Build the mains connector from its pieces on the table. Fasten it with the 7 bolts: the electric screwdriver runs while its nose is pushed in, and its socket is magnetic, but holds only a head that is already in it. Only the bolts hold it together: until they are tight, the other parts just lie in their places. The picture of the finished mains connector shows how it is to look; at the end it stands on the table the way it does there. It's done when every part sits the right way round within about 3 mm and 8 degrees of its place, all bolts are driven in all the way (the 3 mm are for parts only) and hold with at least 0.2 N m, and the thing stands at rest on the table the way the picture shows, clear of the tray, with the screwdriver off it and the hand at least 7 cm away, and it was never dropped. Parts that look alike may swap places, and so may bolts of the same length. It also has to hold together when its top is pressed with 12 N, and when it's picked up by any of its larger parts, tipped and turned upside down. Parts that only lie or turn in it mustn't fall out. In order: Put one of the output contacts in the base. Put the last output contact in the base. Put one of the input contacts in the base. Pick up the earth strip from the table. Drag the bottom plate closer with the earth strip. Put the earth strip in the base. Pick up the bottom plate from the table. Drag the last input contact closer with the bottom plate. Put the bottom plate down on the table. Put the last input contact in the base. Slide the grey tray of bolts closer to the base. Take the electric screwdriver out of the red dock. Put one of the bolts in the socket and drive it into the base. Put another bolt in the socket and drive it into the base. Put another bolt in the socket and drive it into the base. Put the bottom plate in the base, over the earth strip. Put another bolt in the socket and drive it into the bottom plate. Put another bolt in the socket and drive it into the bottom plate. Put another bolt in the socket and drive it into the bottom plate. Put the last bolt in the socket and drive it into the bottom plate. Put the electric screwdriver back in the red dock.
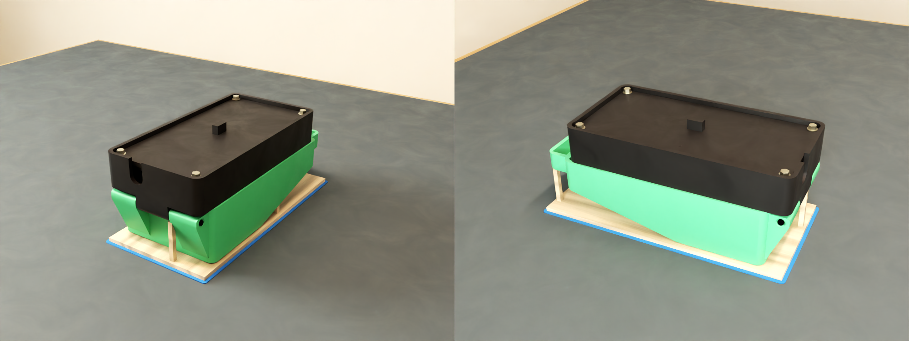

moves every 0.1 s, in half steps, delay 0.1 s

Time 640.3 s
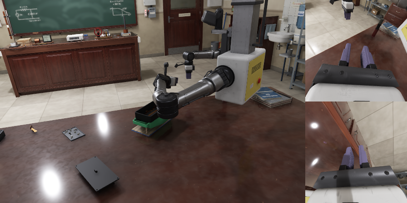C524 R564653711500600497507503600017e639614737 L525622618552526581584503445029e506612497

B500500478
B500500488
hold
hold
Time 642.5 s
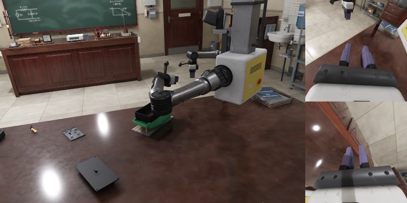C524 R570653714500600497512503599017e649614736 L527622623557526578580503441029e499612505

L481508474494502506505
L464516452488502511500
L449522430482502517504
L440524417478502519500
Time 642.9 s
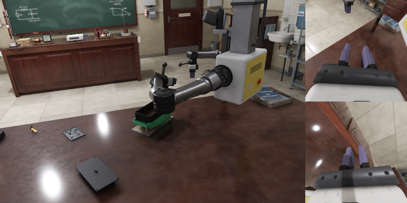C524 R570653714500600497512503599017e649614736 L521625615556534576580503440034e503607501

L436526414478504519500
L433528414478504522500
L433528414478504522503
L435528413477504520500
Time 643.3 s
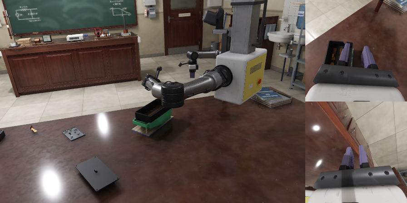C524 R570653714500600497512503599017e649614736 L508630597551554567578505437033e512596491

L436528410477504520505
L436526410476504523500
L437526412476504523503
L435528413477504520500
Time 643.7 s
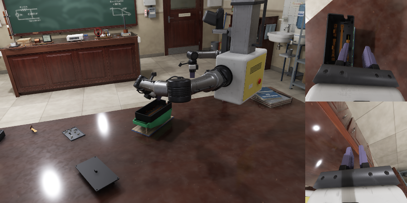C524 R570653714500600497512503599017e649614736 L494636578543571556575506434040e519589486

L432526412477504520500
L431526410475504521500
L430526408476504523504
L433526409478504522500
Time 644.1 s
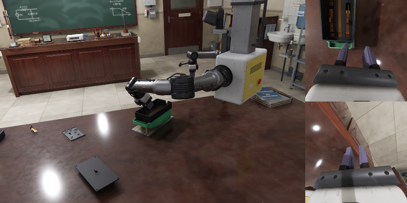C524 R570653714500600497512503599017e649614736 L480641559533585541572505431044e523585485

L433526409478504522500
L430526408475502521500
L430526408475502521503
L430526408476504523500
